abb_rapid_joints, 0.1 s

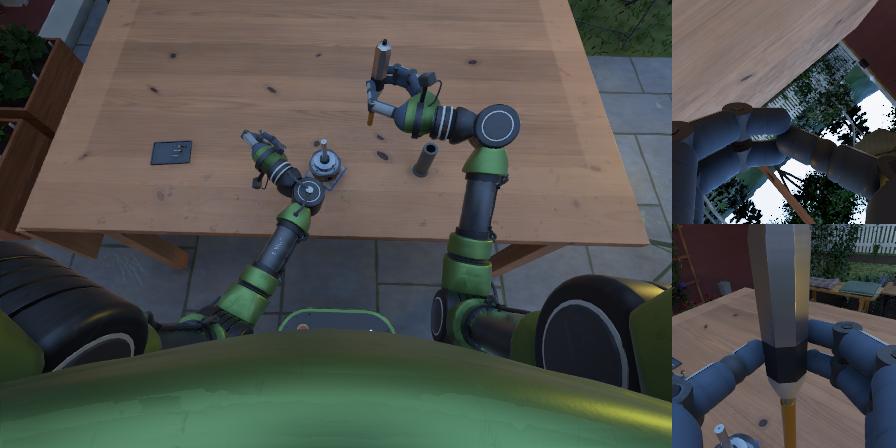R joints 6 4 117 82 -88 34, 589 -69 329, 78 61 -12, 62 -79 3, 22, tips 0 -19 143, 12 20 145, -12 20 145. L joints -24 -4 93 -101 -74 -49, 593 212 132, 84 39 -38, -1 71 71, 0, tips 0 4 128, 12 -5 130, -12 -5 130. Torso joints 606. Base. Camera 89 1 825, 36 1 -93, 3 -100 0
T_ROB_R: MoveAbsJ [5.9,4.0,116.6,81.5,-88.0,34.2], vmax, fine, tool0;
T_ROB_R: g_MoveTo 22.1;
T_ROB_R: Set_thumb [0.0,-19.1,143.3];
T_ROB_R: Set_index [11.5,20.5,145.5];
T_ROB_R: Set_middle [-11.5,19.7,145.3];
T_ROB_L: MoveAbsJ [-24.3,-3.7,92.6,-100.7,-74.0,-48.9], vmax, fine, tool0;
T_ROB_L: g_MoveTo 0.0;
T_ROB_L: Set_thumb [0.0,4.2,127.6];
T_ROB_L: Set_index [11.5,-4.9,130.0];
T_ROB_L: Set_middle [-11.5,-4.9,130.2];
Set_torso [605.5];
Set_base [0.0,0.0,0.0];

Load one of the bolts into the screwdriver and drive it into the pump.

T_ROB_R: MoveAbsJ [-3.4,5.4,116.1,77.5,-82.6,35.6], vmax, fine, tool0;
T_ROB_R: g_MoveTo 7.4;
T_ROB_R: Set_thumb [0.0,4.1,132.6];
T_ROB_R: Set_index [11.5,0.0,137.8];
T_ROB_R: Set_middle [-11.5,0.9,138.0];
T_ROB_L: MoveAbsJ [-29.2,-2.9,87.5,-111.0,-79.2,-38.8], vmax, fine, tool0;
T_ROB_L: Set_thumb [0.0,3.5,126.8];
T_ROB_L: Set_index [11.5,-3.3,128.9];
T_ROB_L: Set_middle [-11.5,-3.4,129.2];
Set_base [-0.2,0.0,0.0];
